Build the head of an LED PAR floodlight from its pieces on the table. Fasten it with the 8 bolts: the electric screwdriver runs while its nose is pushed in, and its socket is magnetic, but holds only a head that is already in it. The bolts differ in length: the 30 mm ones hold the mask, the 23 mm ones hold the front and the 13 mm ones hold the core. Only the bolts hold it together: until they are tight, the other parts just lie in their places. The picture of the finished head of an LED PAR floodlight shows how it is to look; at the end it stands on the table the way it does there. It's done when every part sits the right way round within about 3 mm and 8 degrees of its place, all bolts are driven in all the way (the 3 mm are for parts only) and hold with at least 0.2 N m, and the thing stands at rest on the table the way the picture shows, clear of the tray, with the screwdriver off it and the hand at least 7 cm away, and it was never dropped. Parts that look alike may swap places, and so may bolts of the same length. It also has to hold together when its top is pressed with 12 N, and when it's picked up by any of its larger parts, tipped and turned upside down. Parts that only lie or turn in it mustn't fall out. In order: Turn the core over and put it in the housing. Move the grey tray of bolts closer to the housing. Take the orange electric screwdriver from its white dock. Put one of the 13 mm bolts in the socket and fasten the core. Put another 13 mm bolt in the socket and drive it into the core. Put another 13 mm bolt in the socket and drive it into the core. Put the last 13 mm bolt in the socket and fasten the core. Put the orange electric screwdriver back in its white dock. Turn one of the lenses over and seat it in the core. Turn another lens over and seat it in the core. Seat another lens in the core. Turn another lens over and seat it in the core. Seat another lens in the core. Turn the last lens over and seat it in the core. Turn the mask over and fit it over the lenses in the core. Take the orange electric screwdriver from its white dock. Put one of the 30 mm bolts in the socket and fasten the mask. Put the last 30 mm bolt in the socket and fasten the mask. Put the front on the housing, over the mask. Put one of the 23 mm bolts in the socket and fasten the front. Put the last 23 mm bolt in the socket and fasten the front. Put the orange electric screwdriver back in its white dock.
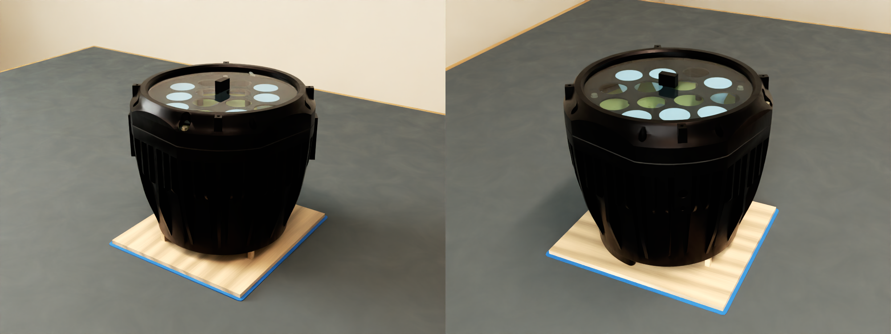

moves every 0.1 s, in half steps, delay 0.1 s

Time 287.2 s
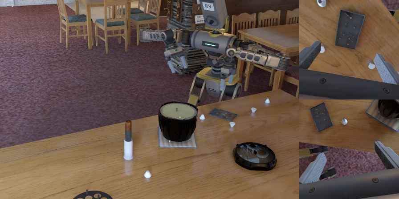C526 R553681726536587465430500429099e502652808 L620699712499600500557500582110e691659706

L500490498
Le502492500
L500500500
hold
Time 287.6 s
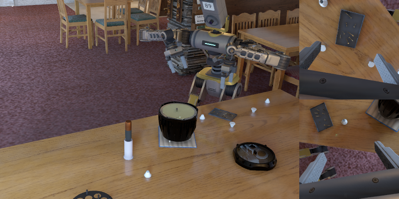C526 R553681726536587465430500429099e501651808 L620697712499600500557500582110e690657706

hold
hold
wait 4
B500500498
R495500503500502500500 L494500499500502500500 B500500490
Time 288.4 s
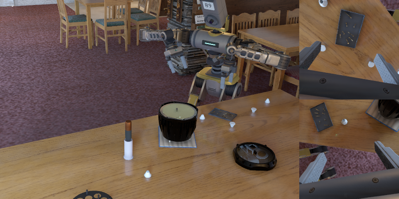C526 R553681726536587465430500429099e501651808 L620697712499600500557500582110e690657706

R486500512500504500500 L484500501500504500500 B500500477
R472500521500508500500 L469500502500508500500 B500500462
R466500530500512500500 L458500504500512500500 B500500449
R467500535500512500500 L458500506500512500500 B500500439
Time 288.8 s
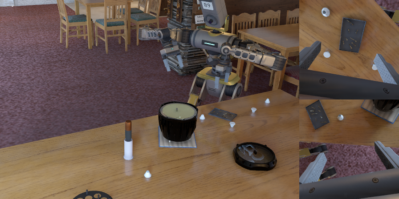C526 R542681736531587461421500438099e500652827 L607697713499600500567500574110e672657697

R472500531500510500500 L464500509500510500500 B500500432
R479500525500508500500 L470500509500508500500 B500500428
R488500518500506500500 L480500507500506500500 B500500427
R496500511 L491500504 B500500429
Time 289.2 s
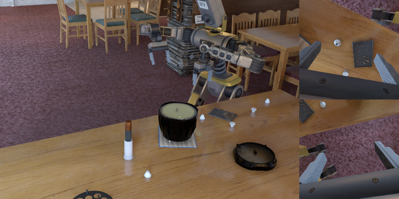C526 R524681758520586454409500460099e503653852 L582697720500600501583500556110e647657691

R502500500 L500500500 B500500434
R504500491500496500500 L509500496500498502500 B500500443
R508502479500494500500 L518500489500494502500 B500500454
R512500468500492500500 L526500482500492500500 B500500467
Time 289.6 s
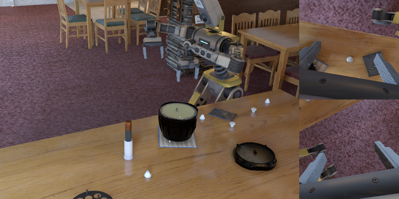C526 R514681780510586451402500480099e514653878 L562697731500600501593500536110e618657688

R514500460502490500500 L531500477500490500500 B500500482
R516500456502488500500e492490456 L535500476500488500500
R516500458500488500500 L535500478500488500500
R512500470500492500500 L525500484500492500500
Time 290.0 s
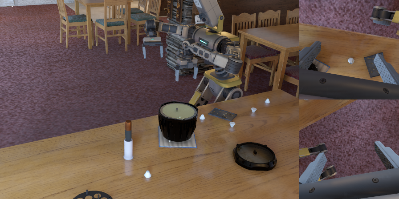C526 R515681778511587452402500478099e514652874 L564697730499600500592500538110e621657687

R505500485 L512500492
R501500494 L505500497500498500500
hold
hold
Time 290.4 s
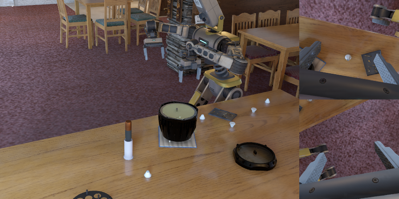C526 R517681773513587452403500474099e514651870 L568697727499600500591500542110e626657686

R500500500
hold
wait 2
B505500500
B513500500
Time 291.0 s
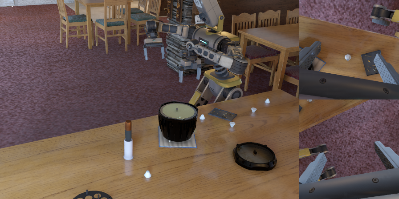C526 R517681773513587452403500474099e514652870 L568697727499600500591501542110e626657686

B522500501
B530500501
B539500501
B546500501
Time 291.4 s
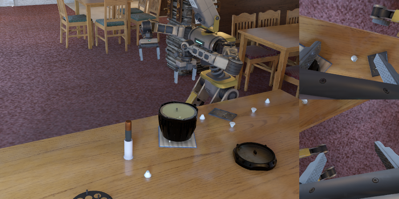C526 R505681768513587452403500474099e502652864 L556697722499600500590501543110e614657681

R498502498 B553500501
L500500498 B558500501
B563500501
B566500502
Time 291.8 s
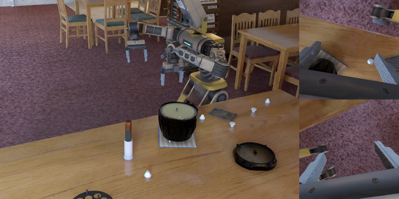C526 R483681757513587452403500474099e479652853 L534697711499600500590501543110e592657670

L500502500 B569500502
R500500498 B570500502
B570500501
R500500500 B568500501
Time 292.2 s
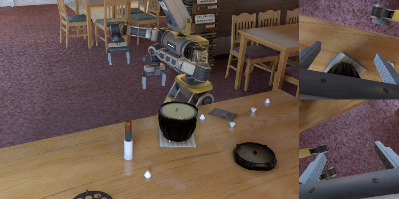C526 R456681743514587452404500473099e451651839 L507697698499600500590500543110e566657657

B566500501
B562500502
B558500502
B552500501
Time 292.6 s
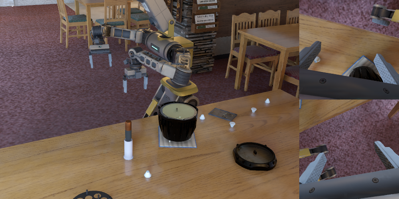C526 R431681731514587452404500473099e426652827 L483697686499600501590500544110e542657646

B546500501
B538500501
B530500501
R502498502 L500498502 B522500500
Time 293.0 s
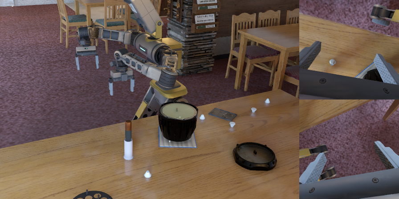C526 R417681724514587452404500473099e413652821 L469697678499600501590500544110e529657639

B513500500
hold
R502500498 L504500499 B500500504
R505500493500498500500 L509500496500498500500 B499500510
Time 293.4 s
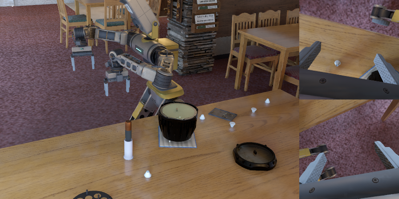C526 R413681722514587452404500472099e408652818 L464697677499600501590500544110e523657637

R505500485500496500500 L512500492500496500500 B500500517
R508500481500494500500 L516500491500494500500 B501500522
R510500481500494500500 L518500491500494500500 B501500528
R510500481500496500500 L518500491500496500500 B500500534
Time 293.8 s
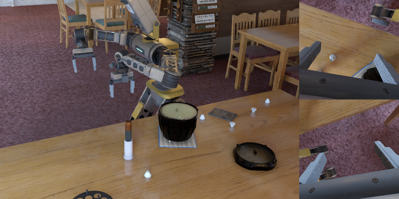C526 R417681713518587454407500464099e406652810 L472697672499600500585500552110e532657637

R512500482500496500500 L518500491500496500500 B500500540
R512500482500494500500 L520500493500494500500 B500500546
R512500482500494500500 L517500495500494500500 B500500551
R513500484500496500500 L517500495500496500500 B500500555
